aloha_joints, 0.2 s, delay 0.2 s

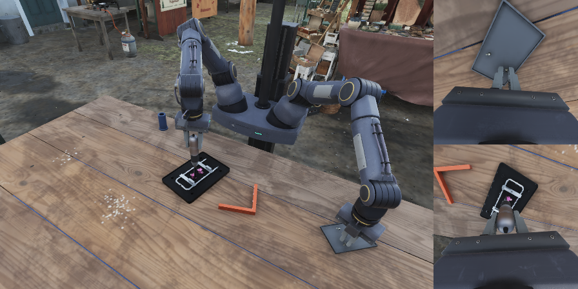R joints -14 48 13 66 -29 77 13, 563 -59 947, 0 0 -100, 33 -94 0, 34. L joints 28 54 -3 53 -16 64 -47, 558 504 787, -1 0 -100, 40 92 0, 11. Torso joints 454. Base. Camera 1104 316 1474, -69 -36 -63, -48 88 2
[0.489, 0.938, -0.060, 0.928, -0.284, 1.120, -0.824, 0.10, -0.240, 0.833, 0.231, 1.151, -0.503, 1.351, 0.233, 0.31, 0.454, 0.000, 0.000, 0.000]

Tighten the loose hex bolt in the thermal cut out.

[0.489, 0.939, -0.060, 0.927, -0.284, 1.121, -0.824, 0.10, -0.236, 0.836, 0.229, 1.159, -0.503, 1.339, 0.234, 0.00, 0.454, 0.000, 0.000, 0.000]
